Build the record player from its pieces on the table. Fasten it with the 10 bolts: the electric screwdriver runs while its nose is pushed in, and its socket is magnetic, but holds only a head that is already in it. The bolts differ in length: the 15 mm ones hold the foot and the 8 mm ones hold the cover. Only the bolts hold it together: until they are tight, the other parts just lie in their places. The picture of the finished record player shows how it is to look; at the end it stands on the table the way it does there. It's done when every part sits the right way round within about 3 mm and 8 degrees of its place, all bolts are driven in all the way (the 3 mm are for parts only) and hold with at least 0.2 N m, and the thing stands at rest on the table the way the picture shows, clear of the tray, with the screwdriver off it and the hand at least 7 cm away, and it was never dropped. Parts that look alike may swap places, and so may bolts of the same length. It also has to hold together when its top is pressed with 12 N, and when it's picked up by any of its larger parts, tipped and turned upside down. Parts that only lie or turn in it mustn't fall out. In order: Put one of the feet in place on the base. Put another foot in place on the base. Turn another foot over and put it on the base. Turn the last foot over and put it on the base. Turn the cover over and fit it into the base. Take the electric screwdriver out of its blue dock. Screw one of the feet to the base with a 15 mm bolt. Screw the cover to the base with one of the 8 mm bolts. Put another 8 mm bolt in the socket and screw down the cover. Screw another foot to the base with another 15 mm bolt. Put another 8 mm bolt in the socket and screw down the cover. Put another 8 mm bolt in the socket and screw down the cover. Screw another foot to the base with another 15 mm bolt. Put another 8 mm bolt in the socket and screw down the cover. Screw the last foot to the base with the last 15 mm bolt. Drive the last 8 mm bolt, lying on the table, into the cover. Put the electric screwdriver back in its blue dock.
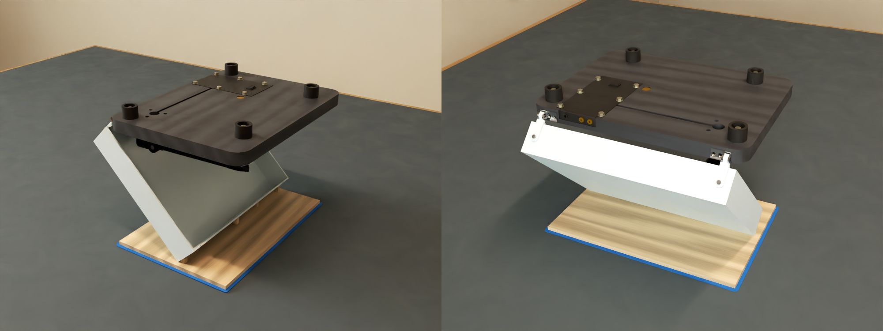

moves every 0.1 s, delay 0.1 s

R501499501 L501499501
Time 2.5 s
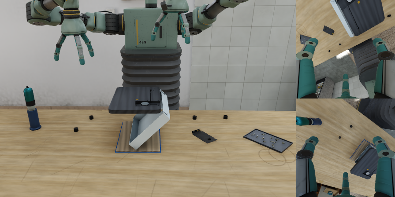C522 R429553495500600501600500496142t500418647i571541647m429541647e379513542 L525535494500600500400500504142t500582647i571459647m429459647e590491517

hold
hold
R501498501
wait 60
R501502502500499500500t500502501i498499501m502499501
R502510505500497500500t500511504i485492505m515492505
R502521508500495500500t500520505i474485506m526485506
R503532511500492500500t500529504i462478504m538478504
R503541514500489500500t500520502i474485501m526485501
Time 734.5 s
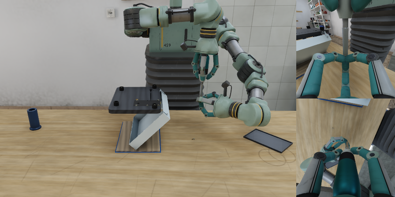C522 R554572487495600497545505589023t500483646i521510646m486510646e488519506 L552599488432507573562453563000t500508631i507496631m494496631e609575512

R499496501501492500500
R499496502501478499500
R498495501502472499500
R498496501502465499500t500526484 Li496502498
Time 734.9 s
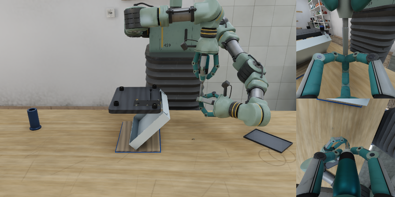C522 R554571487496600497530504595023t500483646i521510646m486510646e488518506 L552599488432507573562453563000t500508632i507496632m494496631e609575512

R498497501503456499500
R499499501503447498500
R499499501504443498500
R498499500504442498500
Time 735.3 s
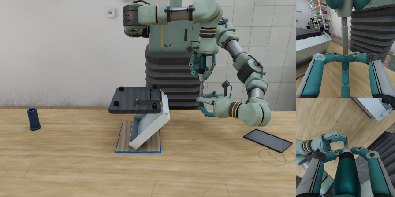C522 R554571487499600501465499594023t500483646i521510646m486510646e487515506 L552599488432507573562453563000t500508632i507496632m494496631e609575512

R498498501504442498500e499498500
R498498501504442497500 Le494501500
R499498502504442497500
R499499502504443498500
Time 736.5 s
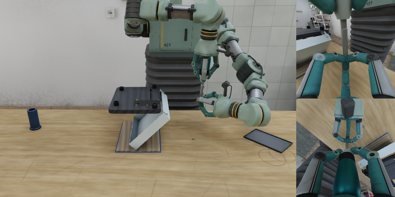C522 R553572487497599510404500472023t500483646i521510646m486510646e490510508 L552599488432507573562453563000t500508632i507496632m494496631e609576512

R499489501
R499486502
R499485502
R499488502 Lt500497498i496503497
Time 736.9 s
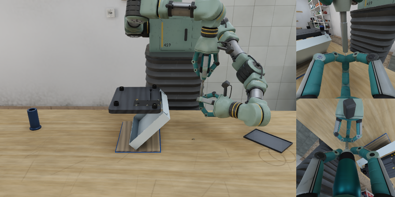C522 R553568487497599510404500471023t500483646i521510646m486510646e490508508 L552599488432507573562453563000t500508632i506496632m494496631e609575512

Lm504502498
R499498501 Lt500496498i495503496m505503497
Lt500495497
Li494504495m506503496
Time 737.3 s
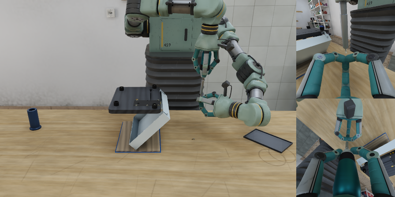C522 R553567487497599510404500471023t500483646i521510646m486510646e490507509 L552599488432507573562453563000t500508632i506496632m494496631e609575512

Ri467482476
R499498502
hold
hold
hold
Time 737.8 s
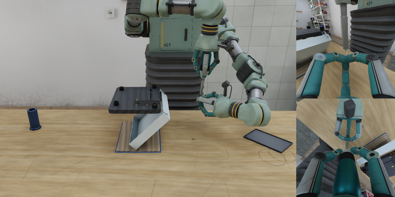C522 R553567487497599510404500471023t500483646i521510646m486510646e490508509 L552599488432507573562453563000t500507632i506497631m494496631e609575512

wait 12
R498496501m530483476 L498499504499500500500
R495489500 L497501508497500500500
R488482498499501500500 L496503510494500501500
R475479493499504500500 L495502508488501503500
R464480489499506500500 L495500502483502504500t500497499i496502498m504502498
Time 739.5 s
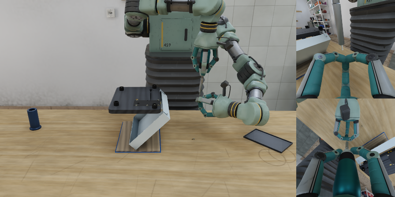C522 R550563486497600509404500472023t500483646i521510646m486510646e487505509 L551600490432511572563458565000t500507632i506497631m494496631e611578514

R459483486499506499500 L495498497479503505500t500496498i494503496m505503497
R461486487499506499500 L495498494478504505500t500497498i496502497m504502497
R464487488499505500500 L495497493478504505500t500495497i494503495m506504496
R466488488499505500500 L496497493478505504500i493504495
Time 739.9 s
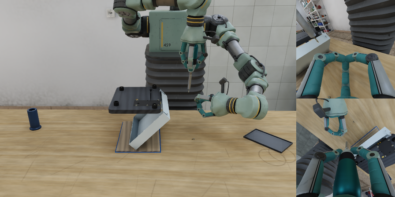C522 R537559481499600508402500480023t500483646i521510646m486510646e476502510 L549600488434525571568479571000t500507632i506497632m494496631e612575512

R465487488499505500500 L496497493478505504500
R465487488499505500500 L496497492478506504500t500496497i494503496
R464487488498506500500 L495498492479507504500t500498498i496502497m504502497
R465488488498506500500 L495498492479508504500t500501500i500500499m500499500
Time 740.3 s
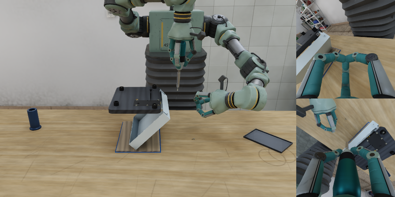C522 R525555476499600507401500486023t500483646i521510646m486510646e468499512 L548601484437540567573501568000t500507632i506497632m494497631e612571511

R465488488498506500500 L495498492479509504500t500503501i502498501m498499501
R465489487499505500500 L495499492479509503500i503498500m498499501
R465489487499505500500 L495500491479510503500t500502500i502499500m498499501
R464491487499505500500i466482476 L495501492480510503500
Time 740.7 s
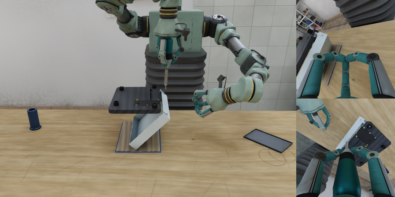C522 R513552471500600506400500492023t500483646i521510646m486510646e461498514 L547601481442553562579520557003t500510633i508495632m492495632e611567509

R464492488499505500500 L495501492480511503500
R465493488499505500500 L496501494480511502500
R465493488498505500500 L497502494480512502500
R465494488498505500500 L497501494481512501500t500501500i501499500
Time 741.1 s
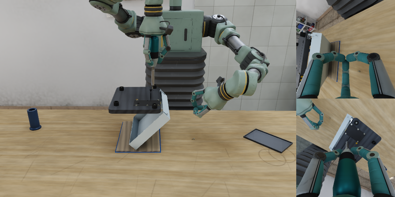C522 R501550466501600505400501498023t500483646i521510646m486510646e454497517 L545603477448566555585534539005t500510633i509495632m491495633e610564507

R464495488498505500500 L497501494481513501500
R464497488499505500500 L496502495482514501500
R465497488499505500500 L497503495482514501500
R467498488499505500500 L497503494482515500500t500501500m499499500
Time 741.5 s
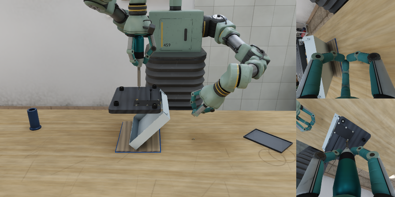C522 R489549461501600503400501504023t500483646i521510646m486510646e449497518 L544604474455576547589542517006t500511633i510494632m491495633e609561506

R469499489499505500500 L497503494483515499500
R472500491499505500500 L496503494483516499500
R476501492499505500500 L496503494484516499500
R480501494499504501500 L495504494484516499500i501499500m499500500e490497497
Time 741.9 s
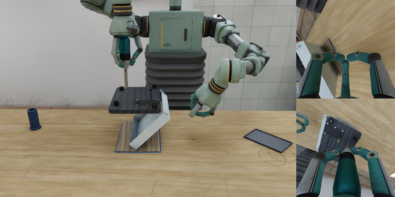C522 R478550457502600502401501511023t500483646i521510646m486510646e446498519 L543606472464585538590542491007t500512633i510494632m490494633e608558505

R485501495499503501500 L496504494484516498500
R487502496499502500500 L496504495485517497500
R490503497499502500500 L497504495485517497500
R491505498 L497504495486518496500t500501500i501500500m499499500
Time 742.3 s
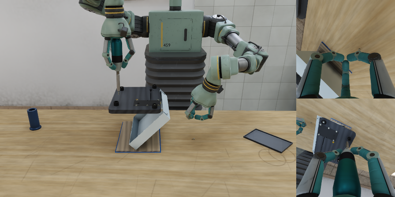C522 R473551455502600501401501514023t500483646i521510646m486510646e445500519 L542608469473592528587535466009t500512633i511493632m490494633e606557504

R493506499 L498505495486518496500
R495507500 L498505496487518495500
R498507501 L498505497487518495500
R500506502 L498505497488518495500t500501500
